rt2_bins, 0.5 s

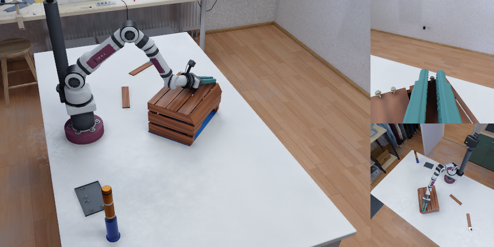R 602 -24 176, 91 28 -30, 29 -96 -2, 11. Camera -82 -1475 1144, 28 74 -61, 94 -35 2

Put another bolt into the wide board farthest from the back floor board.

0 118 116 145 123 145 126 220
